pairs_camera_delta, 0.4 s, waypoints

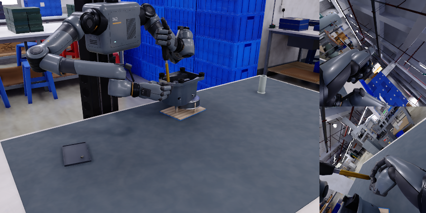R 42 -87 1242, 72 -20 66, 68 39 -62, 0, tips 17 39 107, 24 51 109, 6 44 68, -13 41 60. L -41 -298 1200, -97 -12 -22, -21 -5 98, 0, tips 68 -95 79, 24 -33 67, 6 -30 61, -12 -29 54. Base. Camera 613, 0 -92 -39

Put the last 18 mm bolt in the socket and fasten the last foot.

R: position x=-1 y=-5 z=+0 rotation rx=+0.2 ry=-0.3 rz=+0.8 thumb thumb_x=+1 thumb_y=+2 thumb_z=+0 index index_x=+0 index_y=-4 index_z=-2 middle middle_x=+0 middle_y=+0 middle_z=+0 ring ring_x=+0 ring_y=+0 ring_z=+0 | L: position x=+0 y=-1 z=+0 rotation rx=+0.0 ry=+0.1 rz=-0.3 thumb thumb_x=-1 thumb_y=+0 thumb_z=+0 index index_x=+0 index_y=-2 index_z=-4 middle middle_x=+0 middle_y=-3 middle_z=-2 ring ring_x=+0 ring_y=-2 ring_z=-4 | base forward=+0 left=+0 turn_left=+0.0
